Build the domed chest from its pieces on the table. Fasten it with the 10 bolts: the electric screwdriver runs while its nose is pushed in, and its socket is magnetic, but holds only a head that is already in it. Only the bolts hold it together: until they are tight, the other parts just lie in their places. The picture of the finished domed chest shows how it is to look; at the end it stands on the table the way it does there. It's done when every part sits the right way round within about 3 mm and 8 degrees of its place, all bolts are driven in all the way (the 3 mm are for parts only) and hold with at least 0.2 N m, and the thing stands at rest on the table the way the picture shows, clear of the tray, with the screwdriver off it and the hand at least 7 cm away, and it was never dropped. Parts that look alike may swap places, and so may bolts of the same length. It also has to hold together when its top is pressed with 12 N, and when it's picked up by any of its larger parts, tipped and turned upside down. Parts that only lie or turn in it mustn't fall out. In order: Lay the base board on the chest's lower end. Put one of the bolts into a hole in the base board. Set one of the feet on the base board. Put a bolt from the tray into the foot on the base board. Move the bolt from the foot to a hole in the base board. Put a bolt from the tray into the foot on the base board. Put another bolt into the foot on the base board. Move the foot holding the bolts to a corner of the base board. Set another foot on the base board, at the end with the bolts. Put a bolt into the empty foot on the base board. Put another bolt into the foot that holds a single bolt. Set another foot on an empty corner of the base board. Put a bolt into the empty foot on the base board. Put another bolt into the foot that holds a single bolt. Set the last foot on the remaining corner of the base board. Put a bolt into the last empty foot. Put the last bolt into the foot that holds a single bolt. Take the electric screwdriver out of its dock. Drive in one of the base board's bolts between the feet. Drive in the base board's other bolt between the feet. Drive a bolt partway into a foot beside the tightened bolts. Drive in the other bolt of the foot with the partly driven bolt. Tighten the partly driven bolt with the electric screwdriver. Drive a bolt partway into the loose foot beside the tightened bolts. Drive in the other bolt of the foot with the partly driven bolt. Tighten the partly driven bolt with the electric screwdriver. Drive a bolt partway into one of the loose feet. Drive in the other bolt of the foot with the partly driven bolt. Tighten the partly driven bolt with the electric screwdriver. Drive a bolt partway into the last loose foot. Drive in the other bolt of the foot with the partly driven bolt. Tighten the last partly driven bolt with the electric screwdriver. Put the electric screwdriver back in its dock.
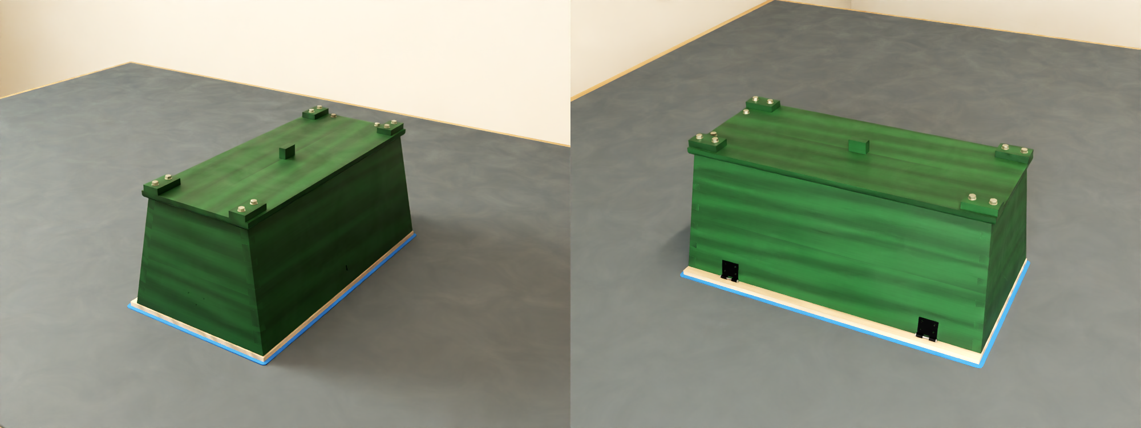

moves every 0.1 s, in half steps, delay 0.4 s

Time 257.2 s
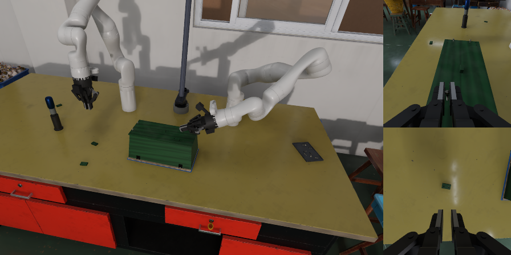C535 R384647494500600500597500477011e386529563 L494651465409541511512499599006e630579485

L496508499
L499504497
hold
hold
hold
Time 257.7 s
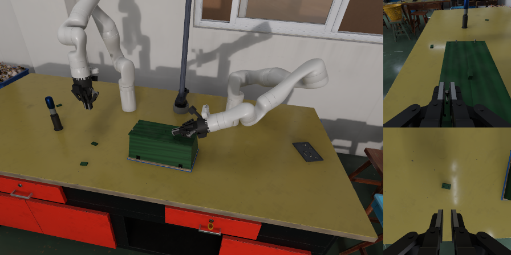C535 R384647494500600500597500477011e386529563 L487655464408539511514504599006e627587478

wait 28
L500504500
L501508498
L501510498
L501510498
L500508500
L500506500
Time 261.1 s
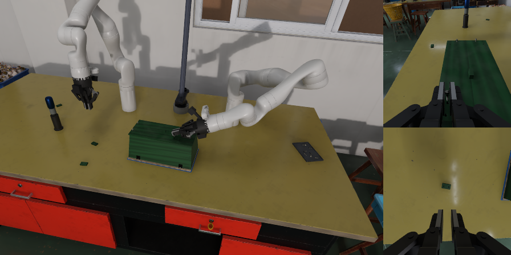C535 R384647494500600500597500477011e386529563 L487656464408539511513504599006e627588478

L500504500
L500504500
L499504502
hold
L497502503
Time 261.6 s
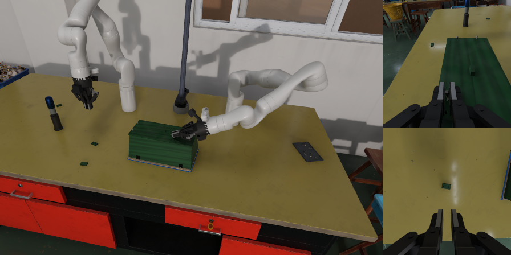C535 R384647494500600500597500477011e386529563 L488658463408539511513504599006e627590477

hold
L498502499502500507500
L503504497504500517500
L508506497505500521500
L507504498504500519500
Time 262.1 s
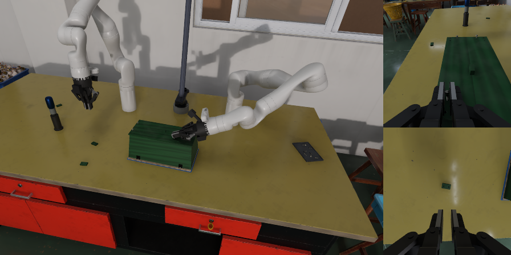C535 R384647494500600500597500477011e386529563 L487659464408539511513504599006e627591476

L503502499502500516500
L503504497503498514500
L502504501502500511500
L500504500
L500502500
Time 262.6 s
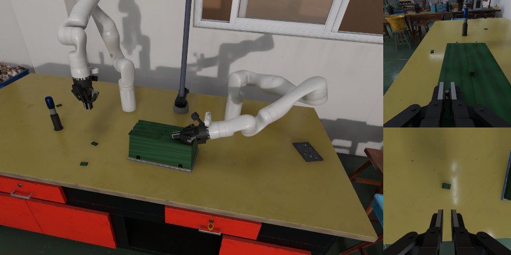C535 R384647494500600500597500477011e386529563 L488660464404527512513503599006e634606475

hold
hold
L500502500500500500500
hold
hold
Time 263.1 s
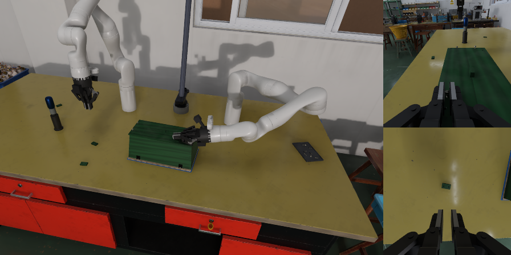C535 R384647494500600500597500477011e386529563 L488660463403519512513503599006e637616476

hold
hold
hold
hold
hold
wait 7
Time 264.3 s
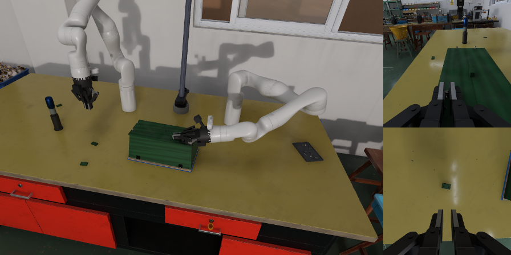C535 R384647494500600500597500477011e386529563 L488660463403519512513503599006e637617476

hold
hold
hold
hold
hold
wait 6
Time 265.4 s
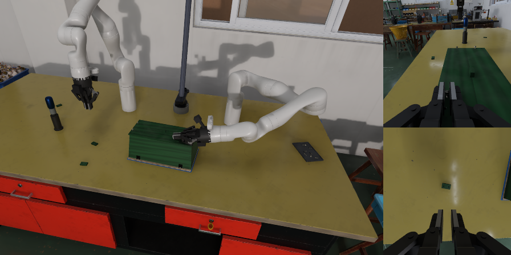C535 R384647494500600500597500477011e386529563 L488660463403519512513503599006e637617476

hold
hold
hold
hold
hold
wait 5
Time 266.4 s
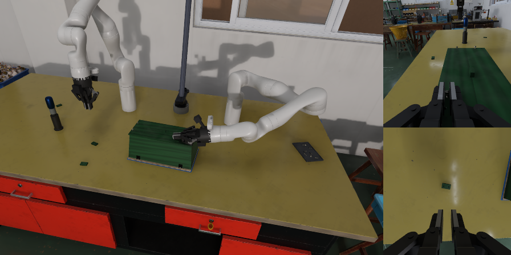C535 R384647494500600500597500477011e386529563 L488660463403519512513503599006e637617476

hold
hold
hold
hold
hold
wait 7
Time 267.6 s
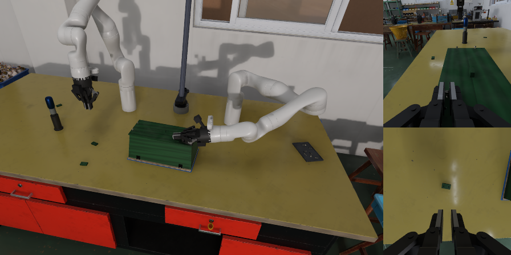C535 R384647494500600500597500477011e386529563 L488660463403519512513503599006e637617476

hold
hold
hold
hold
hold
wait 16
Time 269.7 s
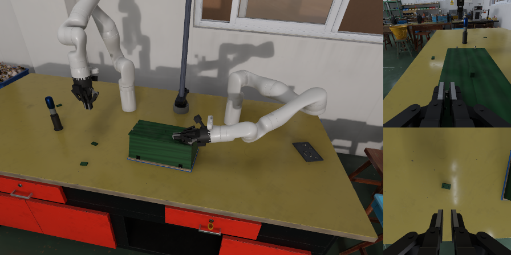C535 R384647494500600500597500477011e386529563 L488660463403519512513503599006e637617476

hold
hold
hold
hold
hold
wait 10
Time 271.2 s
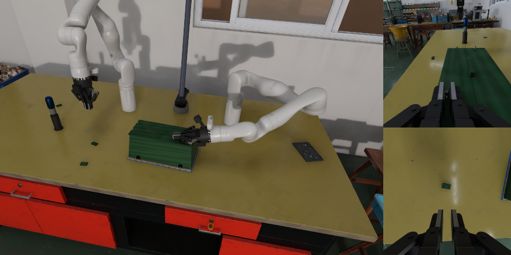C535 R384647494500600500597500477011e386529563 L488660463403519512513503599006e637617476

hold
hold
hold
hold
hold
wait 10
